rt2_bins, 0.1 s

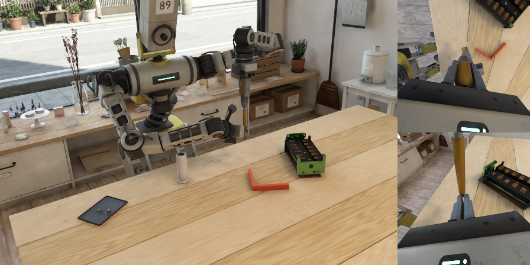R 351 207 132, -33 82 -47, 88 45 17, 4. L 344 218 305, 0 0 -100, 99 -15 0, 30. Base. Camera 1512 -602 760, -81 43 -40, 48 87 -5

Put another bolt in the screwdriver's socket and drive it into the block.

0 129 128 128 128 128 128 254 128 128 129 128 128 91 209 128 128 128
